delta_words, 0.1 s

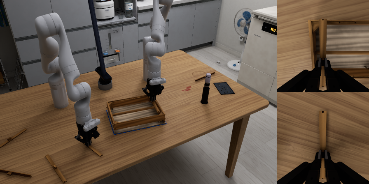R -271 922 950, 0 100 1, -68 1 -73, 7. L 74 831 1216, -2 100 5, -96 0 -29, 7. Camera 955, -1 55 84, 100 1 0

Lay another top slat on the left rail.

R right 0 close 6 L left 4 down 10 away 3 tipaway 0 close 7
